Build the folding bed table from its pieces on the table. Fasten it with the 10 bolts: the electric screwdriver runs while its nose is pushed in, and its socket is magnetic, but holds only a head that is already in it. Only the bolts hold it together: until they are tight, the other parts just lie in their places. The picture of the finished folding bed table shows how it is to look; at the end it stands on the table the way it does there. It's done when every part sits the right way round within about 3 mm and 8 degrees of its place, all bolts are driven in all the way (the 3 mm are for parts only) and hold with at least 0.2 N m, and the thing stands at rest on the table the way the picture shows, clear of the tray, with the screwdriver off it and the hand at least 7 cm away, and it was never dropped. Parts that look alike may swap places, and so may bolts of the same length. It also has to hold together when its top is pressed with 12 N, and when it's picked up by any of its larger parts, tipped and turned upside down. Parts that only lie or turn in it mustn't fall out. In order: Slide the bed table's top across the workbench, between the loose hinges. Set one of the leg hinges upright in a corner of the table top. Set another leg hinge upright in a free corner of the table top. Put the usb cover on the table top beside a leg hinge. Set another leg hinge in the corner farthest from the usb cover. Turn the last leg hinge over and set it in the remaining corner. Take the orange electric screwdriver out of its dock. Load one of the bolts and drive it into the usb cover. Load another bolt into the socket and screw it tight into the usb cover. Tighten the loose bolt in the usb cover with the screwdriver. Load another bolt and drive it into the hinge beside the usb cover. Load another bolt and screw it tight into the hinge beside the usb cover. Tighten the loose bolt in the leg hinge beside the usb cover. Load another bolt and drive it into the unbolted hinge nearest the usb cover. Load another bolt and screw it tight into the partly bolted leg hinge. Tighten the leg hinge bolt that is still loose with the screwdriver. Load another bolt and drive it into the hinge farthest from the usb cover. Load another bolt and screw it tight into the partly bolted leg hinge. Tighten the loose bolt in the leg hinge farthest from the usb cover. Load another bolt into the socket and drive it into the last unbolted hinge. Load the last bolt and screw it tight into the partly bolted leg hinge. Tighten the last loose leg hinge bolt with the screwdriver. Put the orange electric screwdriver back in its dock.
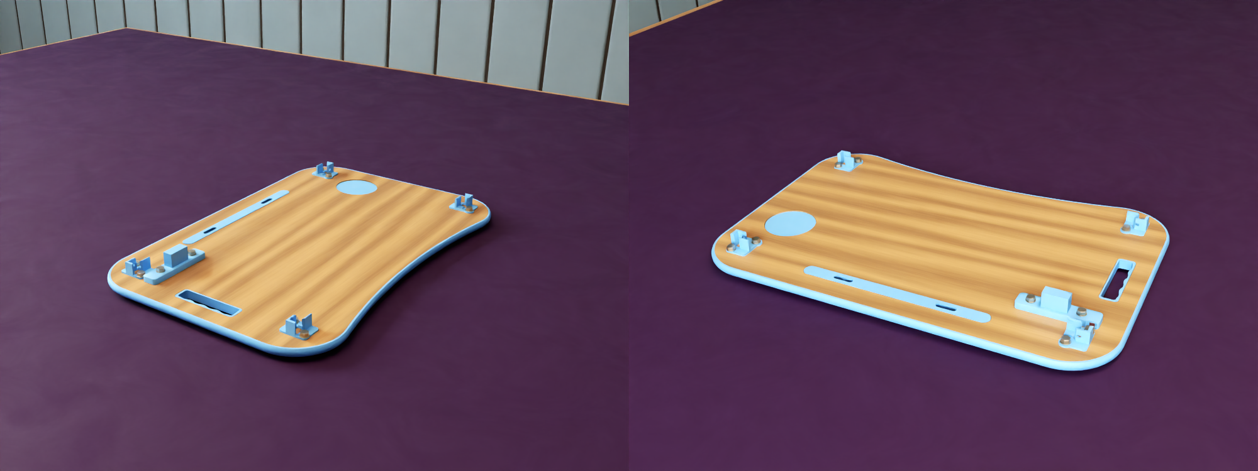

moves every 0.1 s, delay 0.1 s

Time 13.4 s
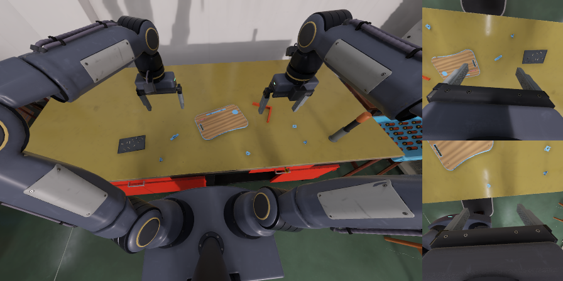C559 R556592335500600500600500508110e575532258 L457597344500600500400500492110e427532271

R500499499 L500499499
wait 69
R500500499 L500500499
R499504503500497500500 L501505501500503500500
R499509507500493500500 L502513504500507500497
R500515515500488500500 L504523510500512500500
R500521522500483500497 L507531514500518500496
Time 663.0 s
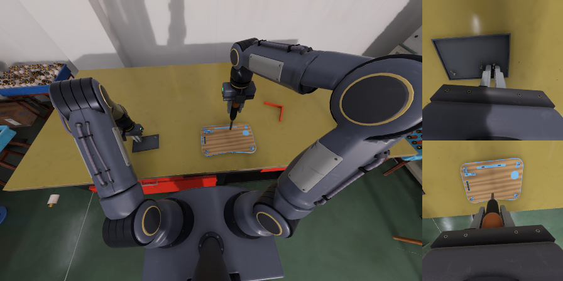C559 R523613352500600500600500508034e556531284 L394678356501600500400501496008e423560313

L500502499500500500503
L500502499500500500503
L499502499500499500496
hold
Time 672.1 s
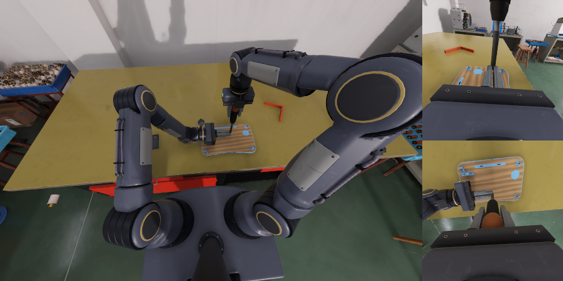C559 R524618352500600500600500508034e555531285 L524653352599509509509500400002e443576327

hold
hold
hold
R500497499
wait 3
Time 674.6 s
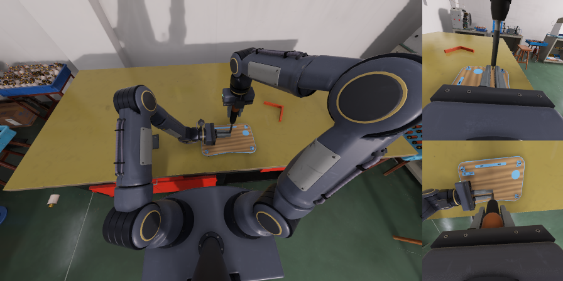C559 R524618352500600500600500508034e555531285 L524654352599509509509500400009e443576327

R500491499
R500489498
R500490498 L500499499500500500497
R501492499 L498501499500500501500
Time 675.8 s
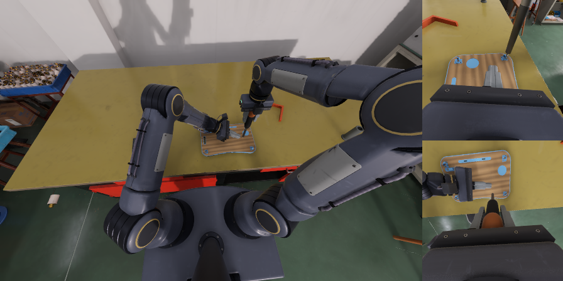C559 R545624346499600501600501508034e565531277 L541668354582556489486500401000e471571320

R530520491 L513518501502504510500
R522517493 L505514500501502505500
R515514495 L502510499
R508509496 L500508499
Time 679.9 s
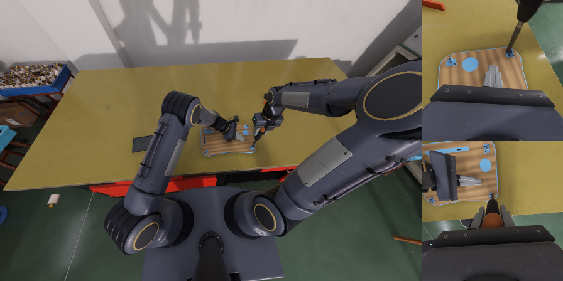C559 R557641343499600502600501508034e566532282 L545674355576563487483500402000e478576320

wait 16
R499499500
R499500500
R499500500
hold
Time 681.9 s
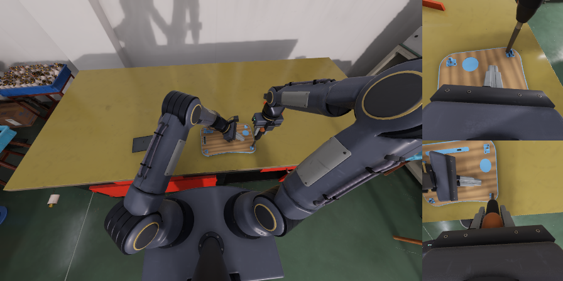C559 R557642344499600502600501508034e566533283 L545674355576563487483500402000e478576320

hold
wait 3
R500499499
R499500499
R499501500
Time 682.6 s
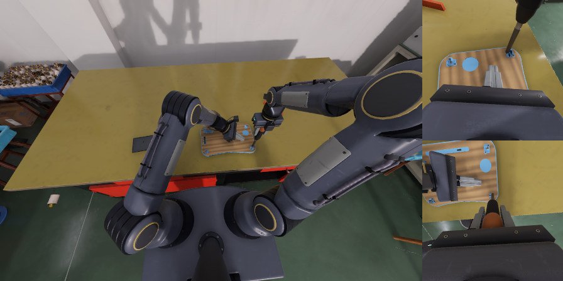C559 R557642344499600502600501508034e565533283 L545674355576563487483500402000e478576320

hold
R499500500
R498500499
hold
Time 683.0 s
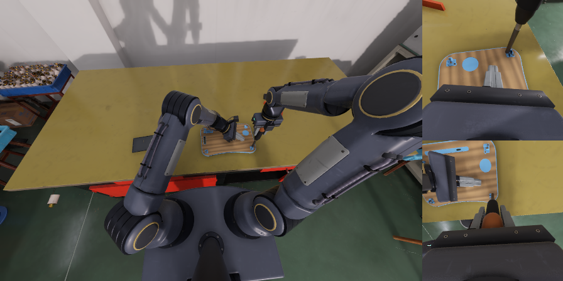C559 R557642344499600501600500508034e565533284 L545674355576563487483500402000e478576320

R499500498
hold
R500500499
hold
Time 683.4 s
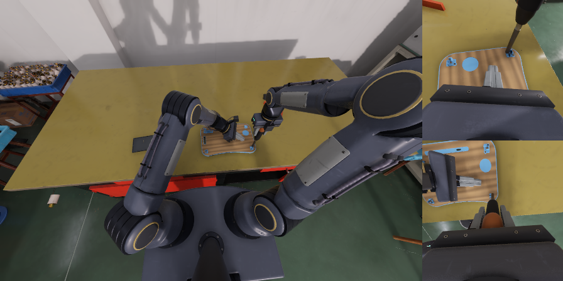C559 R557642344500600502600500508034e565533283 L545674355576563487483500402000e478576320

R500500500
hold
R500500500
hold
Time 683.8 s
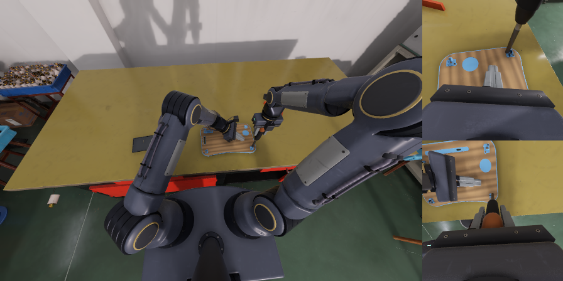C559 R557642344499600502600501508034e565533284 L545674355576563487483500402000e478576320

R499501499
R499502498
R499504499e495500504
hold
hold
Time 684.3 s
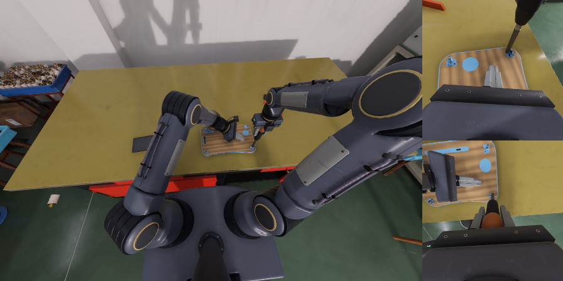C559 R557643344499600502600501508034e564533284 L545675355576563487483500402000e478576320

R500502499
hold
hold
hold
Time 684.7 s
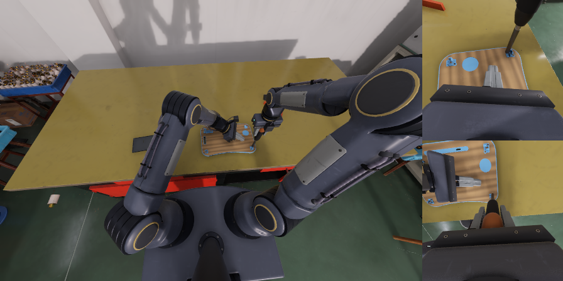C559 R557643344499600502600501508034e564533284 L545675355576563487483500402000e478576320

hold
hold
hold
hold
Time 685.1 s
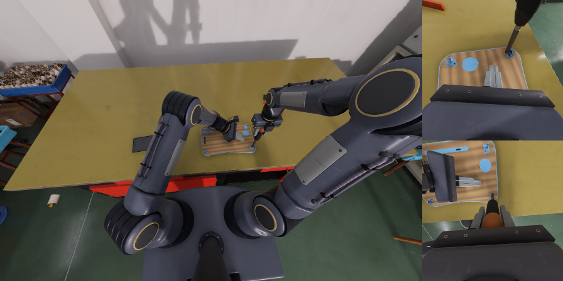C559 R557643344499600502600501508034e564533284 L545675355576563487483500402000e478576320

hold
hold
hold
hold
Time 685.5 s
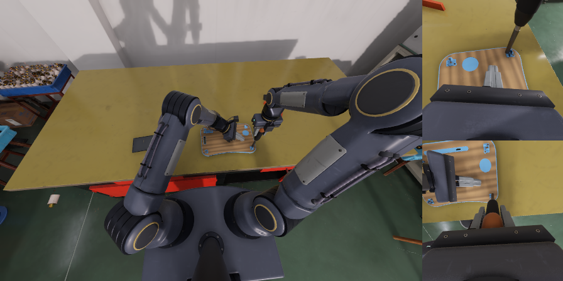C559 R557643344499600502600501508034e564533284 L545675355576563487483500402000e478576320

R499502499
R499503499
hold
hold
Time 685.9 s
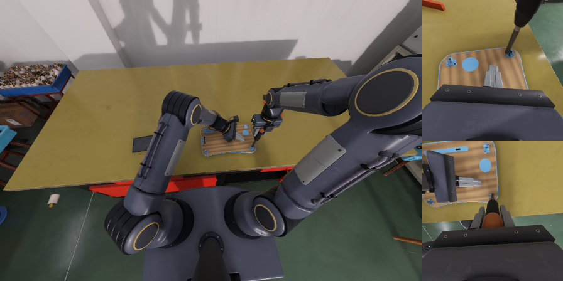C559 R557644344500600502600500508034e564533285 L545675355576563487483500402000e478576320

R499502499
R499503499
hold
hold
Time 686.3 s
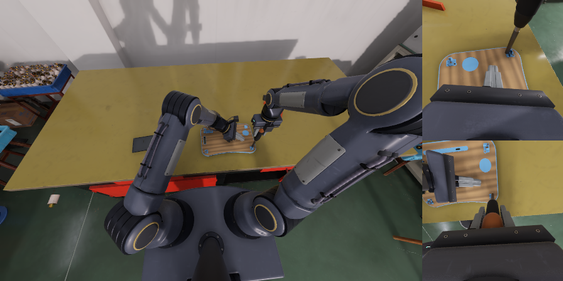C559 R557644344500600502600500508034e564533285 L545675355576563487483500402000e478576320

hold
hold
hold
hold
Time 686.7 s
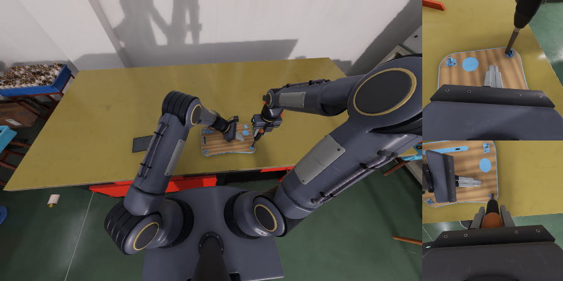C559 R557644344500600502600500508034e564533285 L545675355576563487483500402000e478576320

R499502499
R500503499
hold
hold
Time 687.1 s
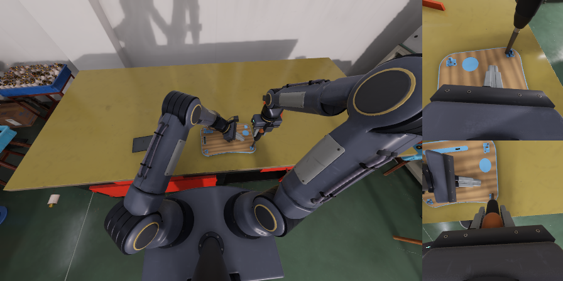C559 R557644344499600502600500508034e564533285 L545675355576563487483500402000e478576320

hold
hold
hold
hold
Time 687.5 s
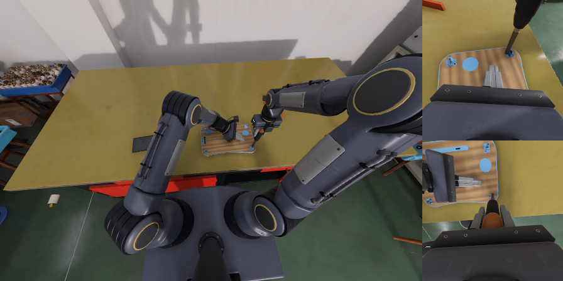C559 R557644344499600502600500508034e564533285 L545675355576563487483500402000e478576320

hold
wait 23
R500500499
R500497498
R500494498
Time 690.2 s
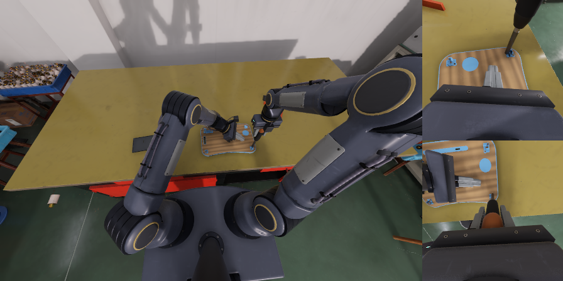C559 R557644344499600502600501508034e564533284 L545675355576563487483500402000e478576320

R499492499
R499488499
R500488500
R499491499
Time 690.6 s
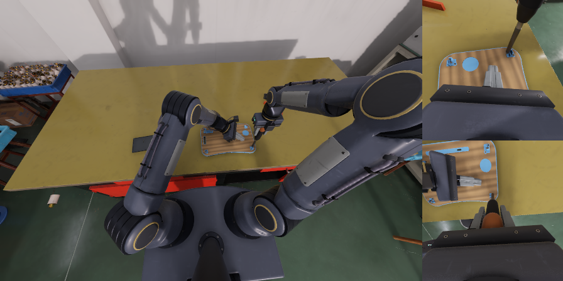C559 R557641344499600502600501508034e565532282 L545675355576563487483500402000e478576320

R497493496499500500500
R496495494
R495495494499500500500
R495495494498500500500
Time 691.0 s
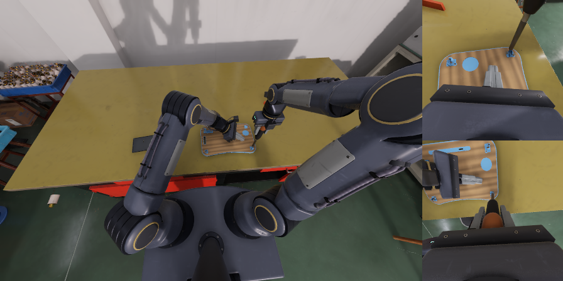C559 R556638342499600501600501508034e566532280 L545675355576563487483500402000e478576320

R495495494
R497496495499500500500
hold
R499499499
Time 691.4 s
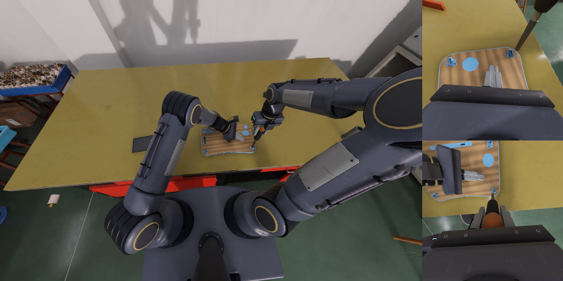C559 R555637340499600499600501508034e566531279 L545675355576563487483500402000e478576320

hold
hold
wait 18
R499500499
R499504500
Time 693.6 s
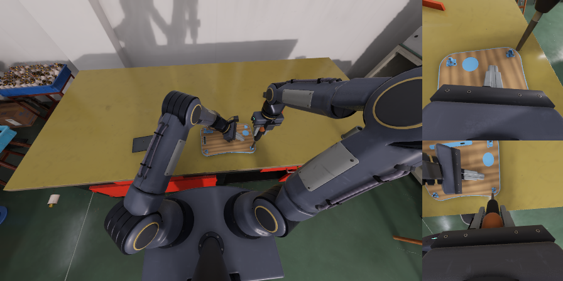C559 R555637340499600499600501508034e566531279 L545675355576563487483500402000e478576320

R499507500
R499508500
R500507500
R500504500
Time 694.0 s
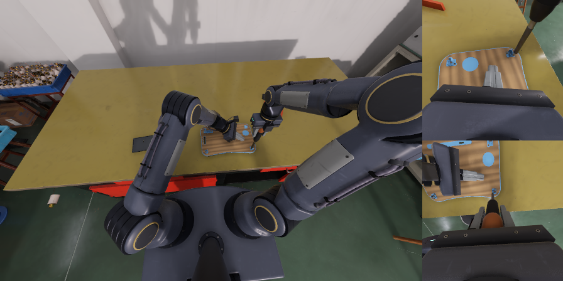C559 R555641341499600499600501508034e565532282 L545675355576563487483500402000e478576320

R500502499
R499501499
R499500499
R499500499
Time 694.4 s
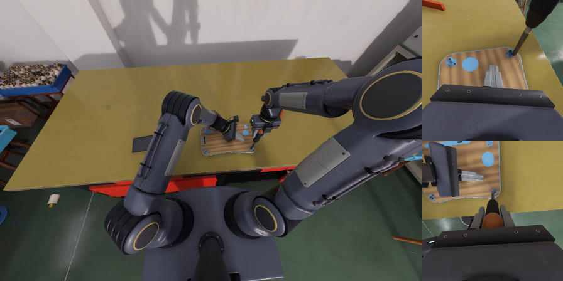C559 R555642341499600499600501508034e564532283 L545675355576563487483500402000e478576320

hold
hold
R500499499
hold
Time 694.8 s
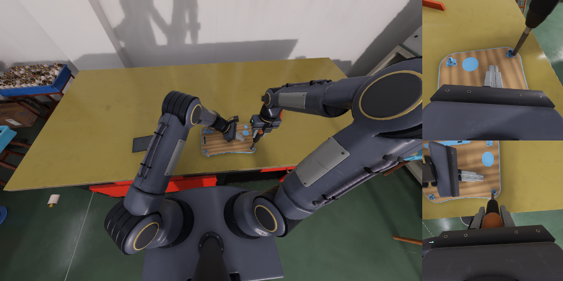C559 R555642341499600499600501508034e565532283 L545675355576563487483500402000e478576320

R500500500
hold
R499500500
hold
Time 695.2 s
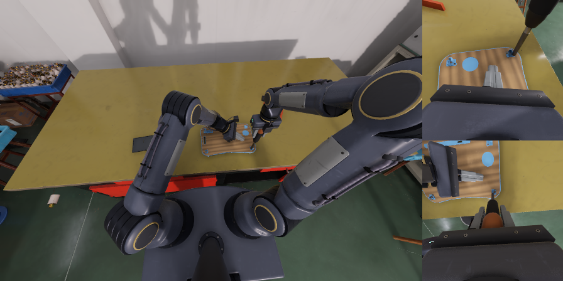C559 R555643341499600498600501508034e564532283 L545675355576563487483500402000e478576320

hold
R499498499
hold
R500499499
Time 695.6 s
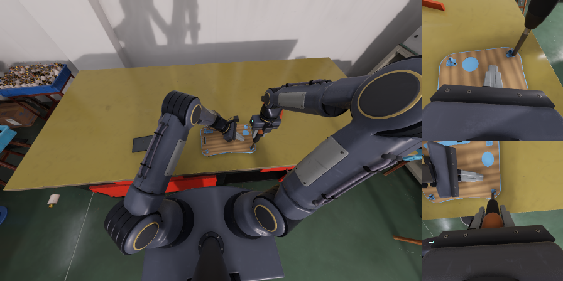C559 R555643341499600498600501508034e564532283 L545675355576563487483500402000e478576320

R500501500
R500502500
R499503499
hold
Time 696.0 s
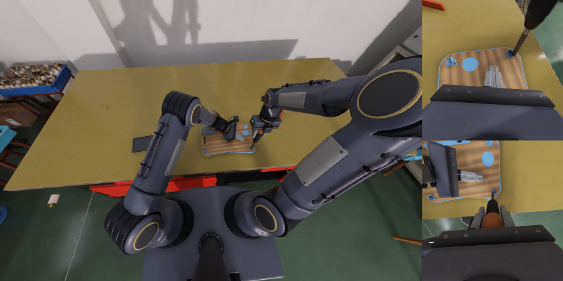C559 R555643341499600498600501508034e564532284 L545675355576563487483500402000e478576320

hold
hold
hold
hold
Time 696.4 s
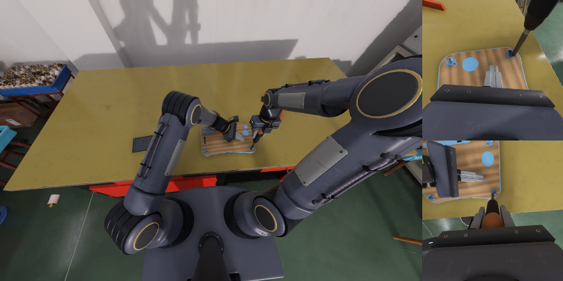C559 R555643341499600498600501508034e564532284 L545675355576563487483500402000e478576320

hold
hold
hold
hold
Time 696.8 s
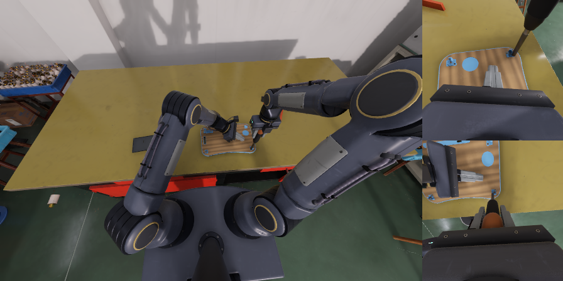C559 R555643341499600498600501508034e564532284 L545675355576563487483500402000e478576320

R500503499
R499504499
R499504499
hold
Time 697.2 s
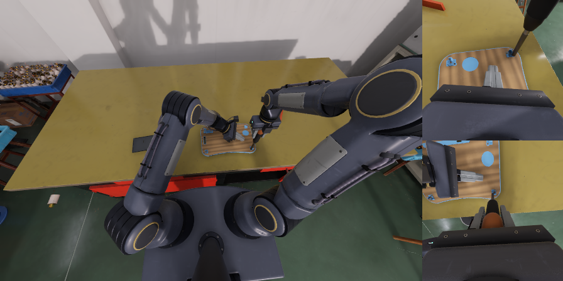C559 R555644341499600498600501508034e564532284 L545675355576563487483500402000e478576320

hold
hold
R500503499
hold
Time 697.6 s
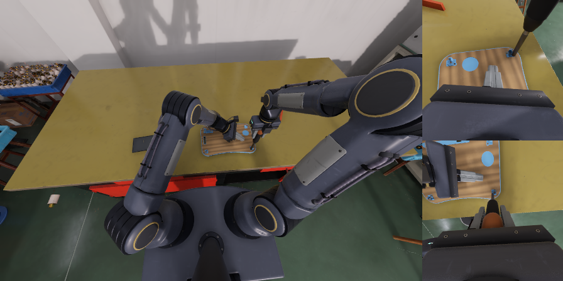C559 R555644341499600498600501508034e564533284 L545675355576563487483500402000e478576320

hold
hold
hold
hold
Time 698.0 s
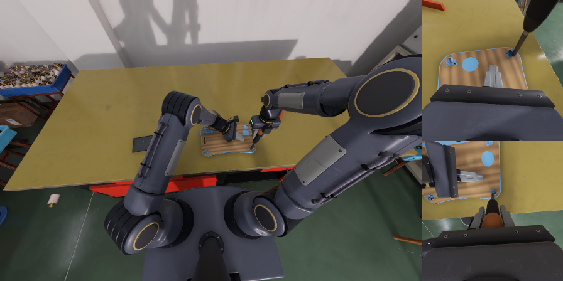C559 R555644341499600498600501508034e564533284 L545675355576563487483500402000e478576320

R500503499
hold
hold
hold
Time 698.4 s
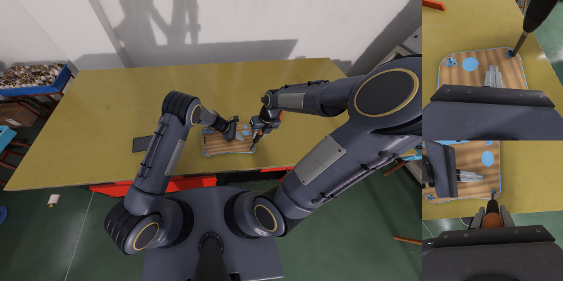C559 R555644341499600498600501508034e564533285 L545675355576563487483500402000e478576320

R500503499
hold
hold
hold
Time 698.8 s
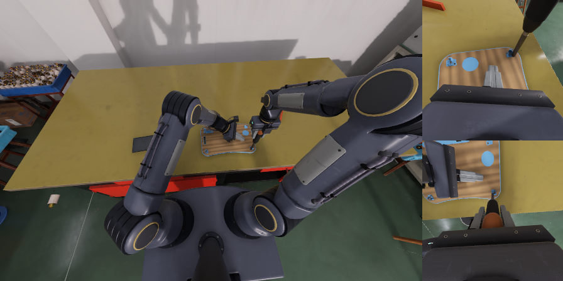C559 R555644341499600498600501509034e564533285 L545675355576563487483500402000e478576320

hold
hold
hold
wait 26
R499501499
